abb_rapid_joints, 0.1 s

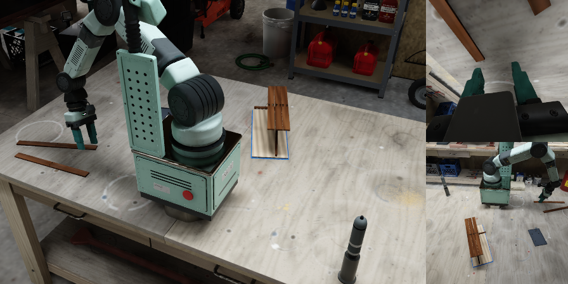R joints -70 56 19 98 -10 45 9, 15 418 88, -18 -25 -95, 98 -15 -15, 46. Camera -927 -554 1003, 72 37 -58, 45 -89 -1
MoveAbsJ [-70.2,55.5,19.1,97.5,-9.9,44.7,9.0], vmax, fine, tool0;
g_MoveTo 46.1;

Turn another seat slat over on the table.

MoveAbsJ [-79.6,56.4,15.9,94.7,-14.6,38.5,13.1], vmax, fine, tool0;
